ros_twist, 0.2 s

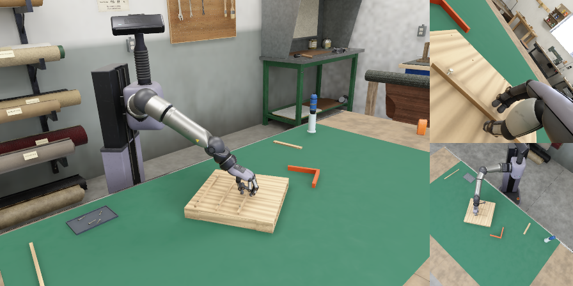R 543 -487 58, 8 5 -100, 95 -30 7, 22, tips 12 19 106, 20 54 106, 5 54 105, -9 34 55. Base. Camera 576 -1525 654, -13 92 -37, 99 12 -4

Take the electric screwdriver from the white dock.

twist: {linear: {x: 0.000, y: 0.004, z: 0.022}, angular: {x: -0.02, y: 0.01, z: 0.00}}
gripper: {position: 0.018}
thumb: {thumb_x: 0.001, thumb_y: 0.033, thumb_z: -0.005}
index: {index_x: 0.000, index_y: 0.000, index_z: 0.000}
middle: {middle_x: 0.000, middle_y: 0.000, middle_z: 0.000}
ring: {ring_x: 0.000, ring_y: 0.000, ring_z: 0.000}
cmd_vel: {linear: {x: 0.000, y: 0.000}, angular: {z: 0.00}}
